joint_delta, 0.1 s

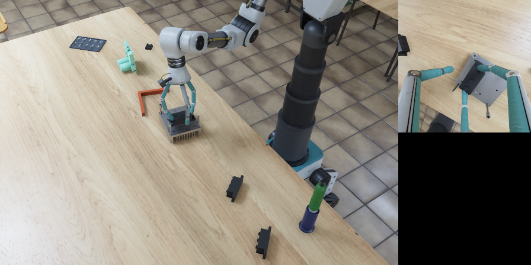R joints 22 1 -20 96 22 -107 127, 547 -56 97, 4 26 -96, -17 -95 -26, 65, tips 0 -36 199, 35 20 200, -35 20 200. Torso joints 483. Base. Camera 1092 882 1141, -38 -58 -72, -84 54 1

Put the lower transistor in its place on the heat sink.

R496494491480491524500484t500500500i454493487m547494487 B500500500
